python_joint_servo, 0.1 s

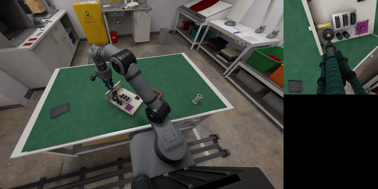R joints -8 -30 40 69 -25 85 28, 564 289 187, -1 -1 -100, -26 -97 1, 30. Torso joints 707. Base. Camera 12 153 772, 58 -13 -80, -22 -98 0
arm.servo_j([-0.139, -0.517, 0.693, 1.199, -0.440, 1.490, 0.481])
arm.gripper.move(0.030)
torso.move(0.707)
base.move(0.000, 0.000, 0.000)

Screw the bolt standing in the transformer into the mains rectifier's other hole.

arm.servo_j([-0.131, -0.528, 0.685, 1.218, -0.431, 1.470, 0.491])
arm.gripper.move(0.000)
